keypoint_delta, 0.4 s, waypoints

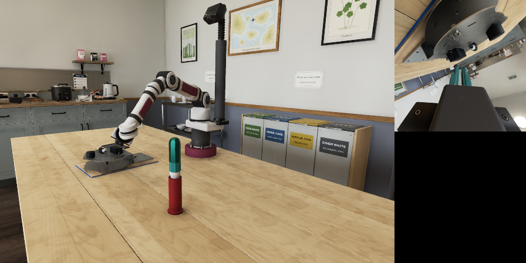R -347 258 1079, -42 37 83, -84 -51 -20, 6. Camera 377, 0 19 98, 100 -1 0

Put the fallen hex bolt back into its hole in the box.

R525540508454441497463460483
